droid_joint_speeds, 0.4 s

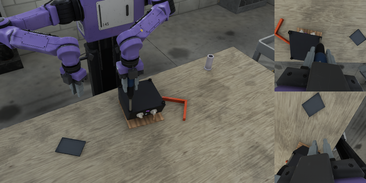R joints 102 77 81 119 -50 -111 136, 432 -322 232, 0 1 -100, -86 -52 0, 20. L joints 103 -16 77 44 -36 -107 83, 535 -131 260, 0 0 -100, -16 -99 0, 34. Torso joints 761. Base. Camera 1193 -460 919, -64 35 -68, 48 88 1

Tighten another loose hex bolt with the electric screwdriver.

[0.00, 0.00, 0.00, 0.00, 0.00, 0.00, 0.00, 0.79, 0.00, 0.00, 0.00, 0.01, 0.00, 0.01, 0.01, 1.00, 0.000, 0.000, 0.000, 0.000]
